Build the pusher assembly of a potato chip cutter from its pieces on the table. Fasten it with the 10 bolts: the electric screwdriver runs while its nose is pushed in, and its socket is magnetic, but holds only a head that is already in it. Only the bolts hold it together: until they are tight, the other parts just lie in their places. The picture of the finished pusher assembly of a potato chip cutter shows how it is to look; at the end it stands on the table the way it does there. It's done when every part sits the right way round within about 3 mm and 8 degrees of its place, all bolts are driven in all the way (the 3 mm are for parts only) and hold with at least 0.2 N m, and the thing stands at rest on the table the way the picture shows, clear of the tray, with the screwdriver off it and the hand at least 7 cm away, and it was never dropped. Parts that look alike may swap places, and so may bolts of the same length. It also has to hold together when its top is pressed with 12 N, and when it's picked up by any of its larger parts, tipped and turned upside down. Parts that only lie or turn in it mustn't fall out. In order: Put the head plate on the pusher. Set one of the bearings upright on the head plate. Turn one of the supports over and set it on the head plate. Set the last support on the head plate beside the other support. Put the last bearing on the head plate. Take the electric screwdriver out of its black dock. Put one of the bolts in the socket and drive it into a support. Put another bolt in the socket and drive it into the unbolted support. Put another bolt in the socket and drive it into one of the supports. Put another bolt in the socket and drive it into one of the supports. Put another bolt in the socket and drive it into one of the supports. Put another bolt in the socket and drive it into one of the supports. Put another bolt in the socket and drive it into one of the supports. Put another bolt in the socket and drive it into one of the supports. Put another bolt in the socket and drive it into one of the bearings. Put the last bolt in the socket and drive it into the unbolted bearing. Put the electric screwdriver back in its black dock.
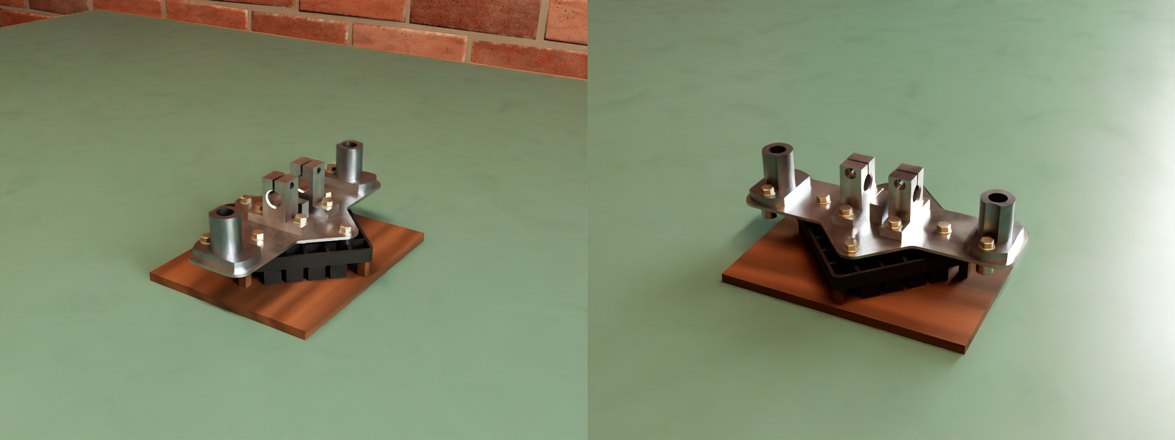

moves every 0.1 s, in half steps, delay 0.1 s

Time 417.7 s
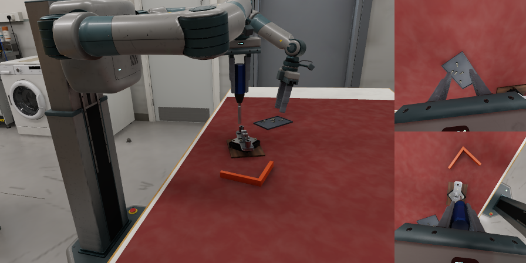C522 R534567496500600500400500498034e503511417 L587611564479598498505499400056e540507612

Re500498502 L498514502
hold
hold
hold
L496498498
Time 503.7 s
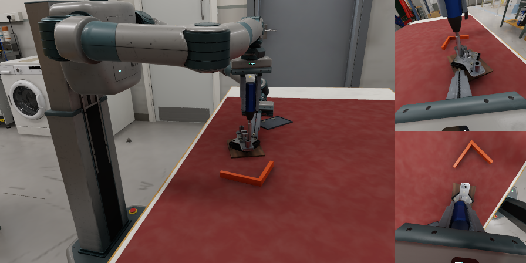C522 R543583496500600499400500499034e504519421 L550618513476552418404500528003e519557634

hold
R498496498
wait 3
R498494498 L498506498
R500490498 L498504498
R500480500 L498494498
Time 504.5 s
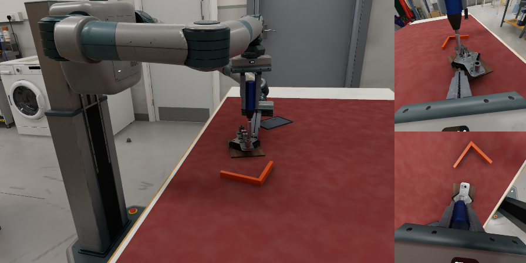C522 R543582496500600499400500499034e504518421 L550618513476552418404500528003e519557634

R500468500 L498482500
R500454500 L500466506
R500444500 L502452514e504472514
R500442504500496500500 L507444526496500500500
R504448508500490500500 L513442538494500502500
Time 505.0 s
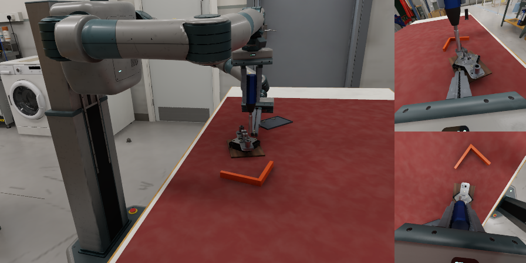C522 R544574496500600499400500499034e505513422 L550613514477553419404500527003e519552637

R511456522500478500500 L524442555488500504500
R517466534500466500500 L532442569482500504500
R523476545500454498500 L536450573480500505500
R527484553502446498500 L534462569480500505500
R530488555502442498500 L525474549486502504500
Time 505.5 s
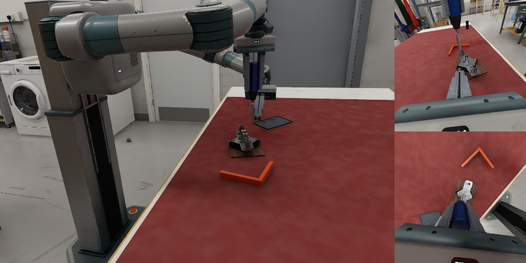C522 R547566503500600499403499475034e508509430 L557601528476543413404500527003e513551645

R529488553500440500500 L515484530
R530488555500440498500 L506490510496500500500
R528488557500440498500
R528488557502440498500
R528488557500440500500 L496498500500500500500
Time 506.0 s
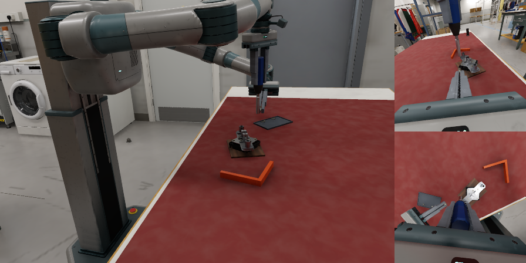C522 R556564518500600500428500430034e512507445 L560598534475538411404500527003e512551646

R530488557500440498500
R528488557500442498500
R525488551500448498500
R519490541500456498500 L498496498
R513492528500468498500
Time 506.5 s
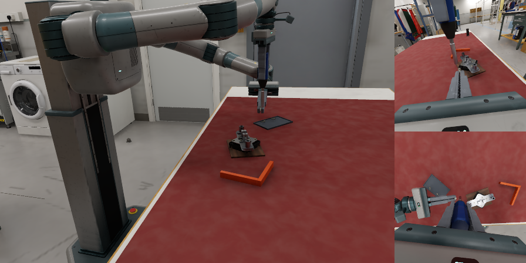C522 R562563529500600500461499408034e513505461 L560598534475538411404500527003e512551646

R506494516502480498500
hold
hold
hold
hold
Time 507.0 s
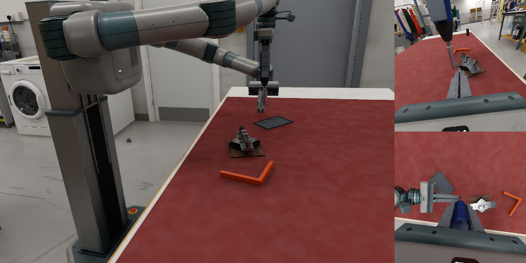C522 R563563532501600500472500404034e513505463 L560598534475538411404500527003e513551646

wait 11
R494496500
R492496500
R488496500
R484496500500500502500
R482498500
R484498502
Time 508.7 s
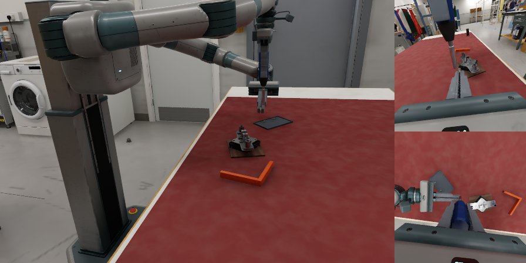C522 R562563533500600500472500404034e513505463 L560598534475538411404500527003e513551646

R488498500
R492498500
hold
R496498498
R496498498
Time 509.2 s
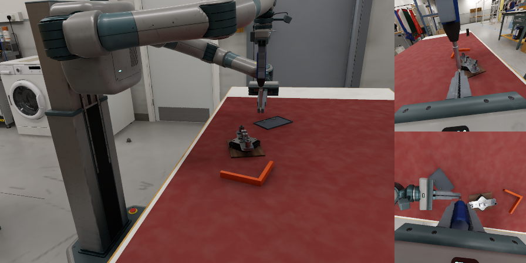C522 R560563533500600500473500404034e513505462 L560598534475538411404500527003e513551646

R496498498
R498498498
R498500498
hold
R496500500
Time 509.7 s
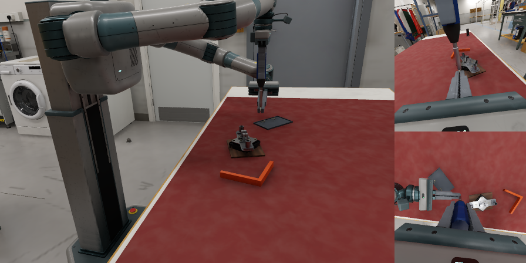C522 R560564533500600500473500404034e513506462 L560598534475538411404500527003e513551646

R496494498
hold
hold
R498496498
hold
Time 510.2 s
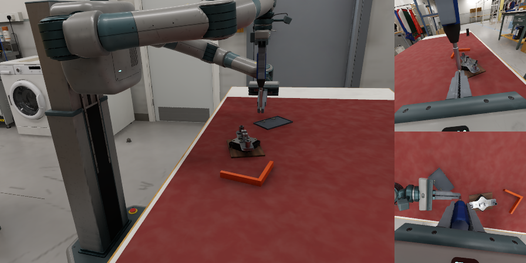C522 R560564533500600500473500404034e513506462 L560598534475538411404500527003e513551646

hold
hold
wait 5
R496498496
hold
R494498494
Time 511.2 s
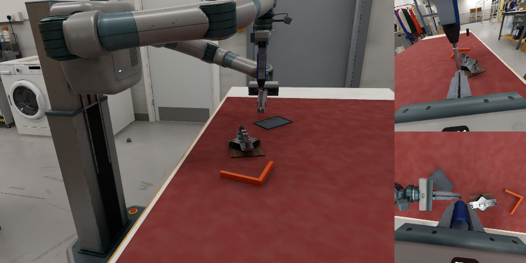C522 R560564533500600501473501404034e513506462 L560598534475538411404500527003e513551646

hold
R496496500
R498496506
R498496508
R498496506
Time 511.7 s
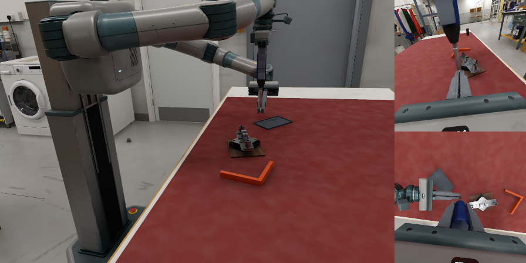C522 R560564533500600500472500404034e513506463 L560598534475538411404500528003e513551646

hold
R498496496
R496496492
R494496492
hold
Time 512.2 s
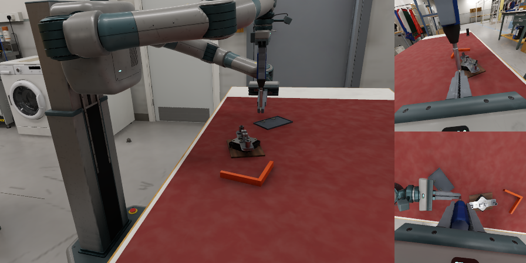C522 R560564533500600500473500404034e513506462 L560598534475538411404500528003e513551646

R496496500500492500500
R496498502498472500500
R496498502498452500500
R496500500500434500500
R496500498502428500500
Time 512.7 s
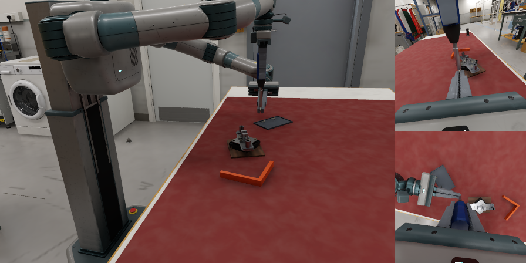C522 R560564534500600500498500400034e513506463 L560598534475538411404500527003e513551646

R496500496502430500500
R496500498500454500500
R496500498500502500500
R496500500500550500500
R498498498500582500500
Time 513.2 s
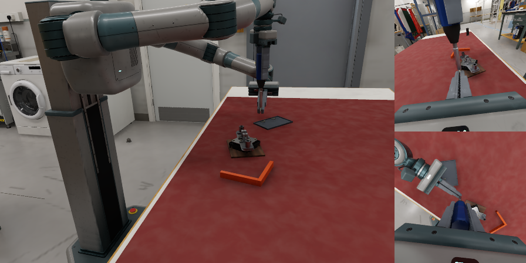C522 R560565533500600500516500401034e513506462 L560598534475539411404500528003e513551646

R498498498500596500500
R496498496500604500500
R496500496500606500500
R496498496500608500500
R496498498500584500500
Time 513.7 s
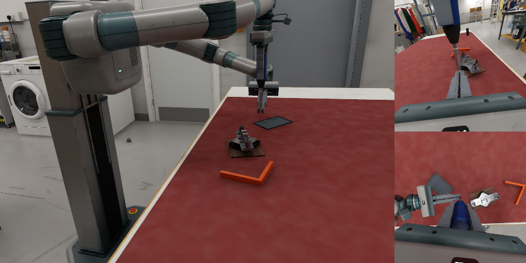C522 R560565533500600500434500425034e513505462 L560598534475538411404500528002e513551646

R496498498500524500500
R496498500500466500500
R498498500500432500500
R498496500500432500500
R498496498500456500500
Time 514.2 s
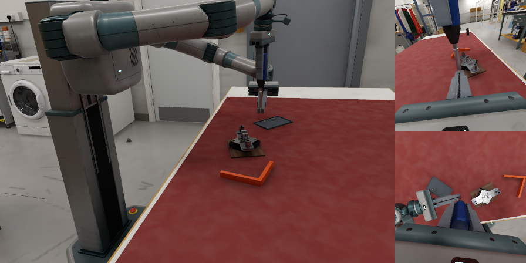C522 R560565533500600500453500412034e513505463 L560598534475538411404500527003e513551646

R496496498
hold
hold
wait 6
R496496498500490500500
R496494498500478500500
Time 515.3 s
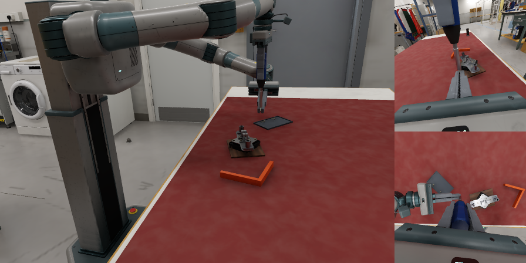C522 R560564533500600500461500408034e513505462 L560598534475538411404500528003e513551646

R496494496500474500500
R496494494
R496496492
R494496492
R496496498
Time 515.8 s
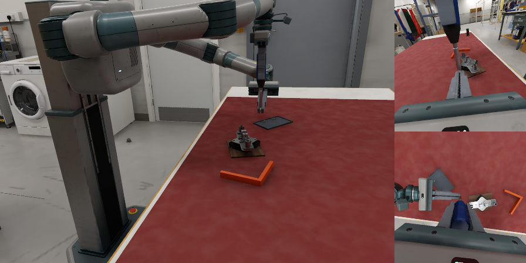C522 R560564532500600500473500404034e513505461 L560598534475538411404500527003e513551646

R498494504
R498496508
R498496508
R498496504
hold
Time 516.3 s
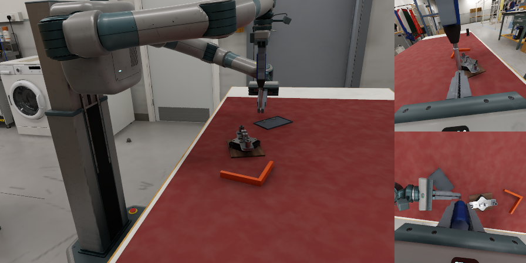C522 R560564534500600500473500404034e513505463 L560598534475538411404500527003e513551646

R498496494
R496496490
R496496490
R496496496
R496496500500486500500
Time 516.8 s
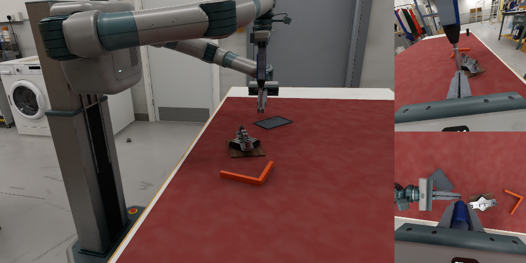C522 R560564533500600500473500404034e513505462 L560598534475538411404500527003e513551646

R496496502500466500500
R496498502500446500500
R498500500500432500500
R498500500500428500500
R496498498500432500500
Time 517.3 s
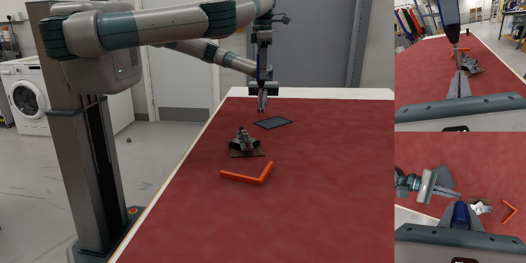C522 R560565533500600500507500400034e513505462 L560598534475538411404500527003e513551646

R496498498500468500500
R496496498500518500500
R496494496500562500500e500510508
R496494496500586500500 Le504502496
R496494498500598500500
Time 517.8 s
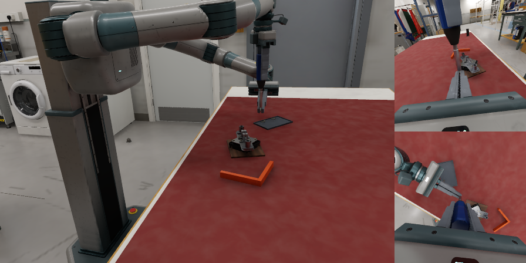C522 R560565533500600500505500400034e513506462 L560598534475538411404500528003e513552646

R498494498500606500500
R496498498500608500500
R496496496500608500500
hold
R496494498500504500500
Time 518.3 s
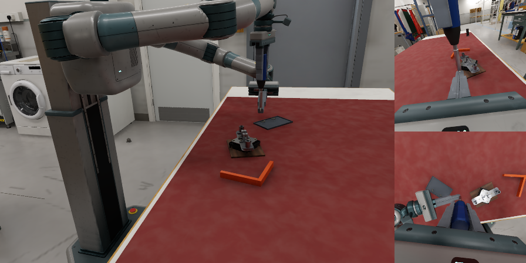C522 R560565533500600500431500428034e513506462 L560598534475538411404500528001e513551646

R496494498500450500500
R496494500500426498500
R496494500500438500500
hold
R498494498500488500500
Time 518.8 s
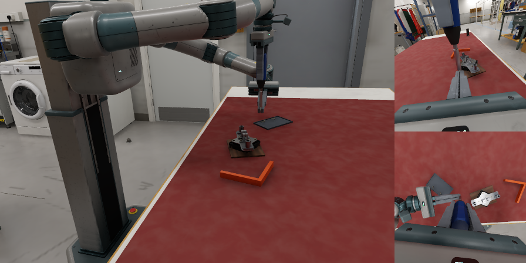C522 R560565533500600500459500409034e513505462 L560598534475538411404500527000e513551646

hold
hold
hold
hold
hold
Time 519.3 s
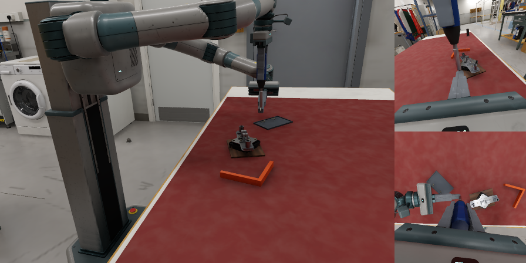C522 R560565533500600500461500408034e513505462 L560598534475538411404500527000e513551646

hold
hold
hold
hold
hold
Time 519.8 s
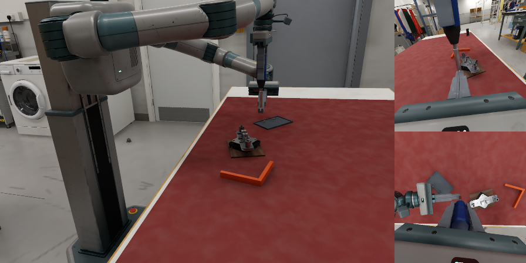C522 R560565533500600500461500408034e513505462 L560598534475538411404500528000e513551646

hold
L496498498500500500514
L496498498500500500513
hold
R496496498
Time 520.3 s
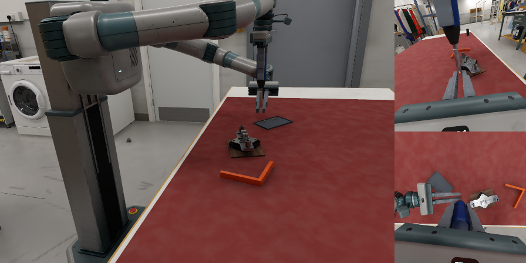C522 R560565533500600500461500408034e513505462 L560598534475538411404500527013e513551646

hold
R496494498 L498498502
R496490498 L500498506
R494486494500506500500 L502500516502500500500
R492482488500512500500 L507504526506500502500
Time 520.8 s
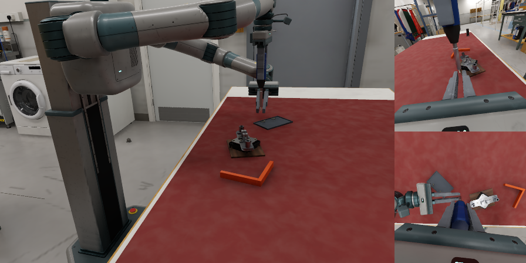C522 R560564533500600500460500408034e513505462 L560598535475538411404500527013e512551646

R485486478500526500500 L511508536516496510500
R479492469500538500500 L515512540526494517540
R473502457500550500500e499516454 L517514540537490523540
R471508451500558500500 L517516538547486527526
R469514447500562502500 L517518536553482529500
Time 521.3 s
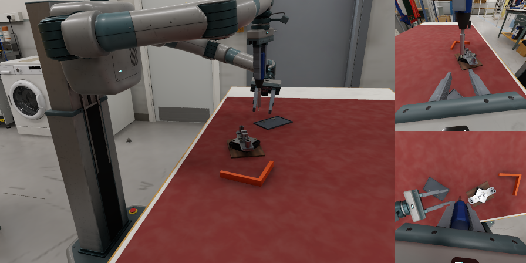C522 R556564526500600500434500425034e512506453 L564602544473553419404482520056e515544647

R467514449500562502500 L517518534555480531500
R467514449500562502500 L519516533557478528500
R467514449500562500500 L519514535557476526500
R469514447500562500500 L519510537557474522500
R469512447500560500500 L517508538557472520500
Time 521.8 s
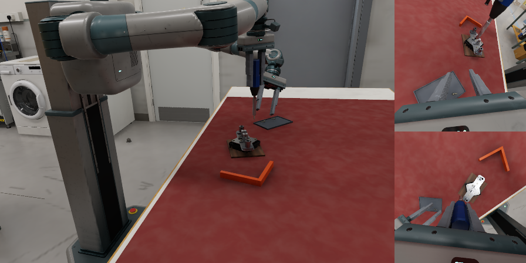C522 R549568514500600500406500465034e510509439 L569606552471576442410458490056e522535642

R469514449500552500500 L517506536557470518500
R469516451500544500500 L519506537558468516500
R475524461500532502500 L519508537558468514500
R481532475500520502500 L519510537558468512500
R490536486500510502500 L519514537556466508500e538472441
